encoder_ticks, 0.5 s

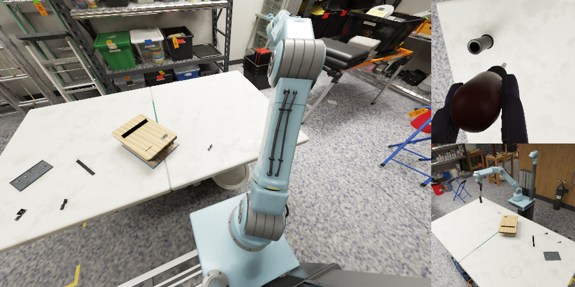R joints 30 32 -1 66 -54 116 -76, 493 -317 343, -32 -13 -94, -14 99 -9, 34. Torso joints 453. Base. Camera 11 159 675, 59 -21 -78, -34 -94 0
2388,2414,2035,2794,1429,3372,1180,34,453,0,0,2048

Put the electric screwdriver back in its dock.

2445,2500,2009,2666,1321,3417,831,26,454,0,0,2048
